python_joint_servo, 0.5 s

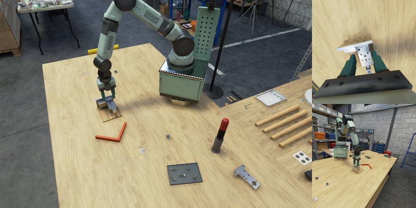R joints 66 47 14 113 -27 23 -75, 254 -386 92, 1 0 -100, -69 72 0, 48. Camera 1030 166 841, -71 -24 -66, -32 95 1
arm.servo_j([1.151, 0.825, 0.248, 1.978, -0.466, 0.396, -1.313])
arm.gripper.move(0.048)

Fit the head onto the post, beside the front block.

arm.servo_j([0.851, 0.756, 0.144, 2.055, -0.279, 0.346, -0.881])
